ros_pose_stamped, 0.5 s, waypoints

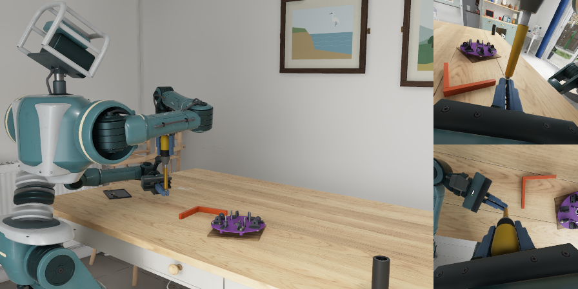R 460 16 241, 0 1 -100, 41 -91 0, 36. L 464 27 84, -34 -92 -21, -94 35 0, 4. Base. Camera -783 -1405 543, 72 68 -14, 68 -73 0
right_pose: {position: {x: 0.4596, y: 0.0162, z: 0.2412}, orientation: {x: -0.978, y: -0.208, z: -0.003, w: 0.002}}
right_gripper: {position: 0.0360}
left_pose: {position: {x: 0.4641, y: 0.0272, z: 0.0841}, orientation: {x: 0.446, y: -0.639, z: 0.357, w: 0.515}}
left_gripper: {position: 0.0039}
base: {forward: 0.0000, left: 0.0000, turn_left: 0.000}

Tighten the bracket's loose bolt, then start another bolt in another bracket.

right_pose: {position: {x: 0.4594, y: 0.0161, z: 0.2422}, orientation: {x: -0.978, y: -0.207, z: -0.006, w: 0.002}}
right_gripper: {position: 0.0000}
left_pose: {position: {x: 0.4641, y: 0.0275, z: 0.0954}, orientation: {x: 0.447, y: -0.641, z: 0.356, w: 0.513}}
left_gripper: {position: 0.0000}
base: {forward: 0.0000, left: -0.0001, turn_left: 0.000}
